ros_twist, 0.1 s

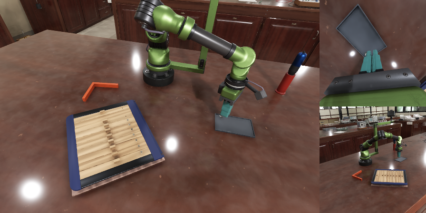R 249 345 64, 1 2 -100, 92 -40 0, 6. Camera 785 231 508, -72 -20 -66, -29 96 2

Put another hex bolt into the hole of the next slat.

twist: {linear: {x: 0.118, y: -0.142, z: 0.109}, angular: {x: 0.50, y: -0.37, z: -1.01}}
gripper: {position: 0.000}
